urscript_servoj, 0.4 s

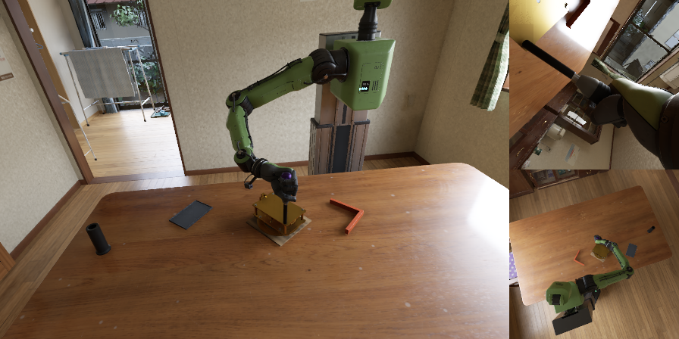R joints -23 69 96 36 -31, 499 -376 982, 100 3 -6, -3 100 -5, 0, tips 35 64 103, 20 37 68, 5 36 68, -9 33 62. Torso joints 707. Base. Camera 1100 -506 1440, -86 5 -51, 9 99 -6
servoj([-0.4082, 1.2050, 1.6770, 0.6283, -0.5399])
rq_move(255)
set_thumb([0.035, 0.064, 0.103])
set_index([0.020, 0.037, 0.068])
set_middle([0.005, 0.036, 0.068])
set_ring([-0.009, 0.033, 0.062])
set_torso([0.707])
set_base([0.000, 0.000, 0.0000])

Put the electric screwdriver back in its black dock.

servoj([-0.4006, 1.2118, 1.6614, 0.6768, -0.5310])
set_thumb([0.034, 0.066, 0.102])
set_index([0.021, 0.046, 0.057])
set_middle([0.005, 0.047, 0.059])
set_ring([-0.011, 0.044, 0.053])
set_torso([0.704])
